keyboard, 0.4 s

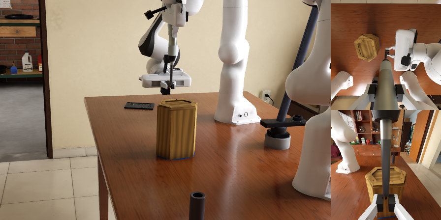R 31 393 1612, 25 10 -96, -97 0 -26, 8. L 33 186 1601, -1 100 0, -25 -1 97, 31. Camera 626, 1 29 96, 100 -3 0

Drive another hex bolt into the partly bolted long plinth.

R> a17 f8 w55 i4 q1 j10 z15 L> f9 s28 x10
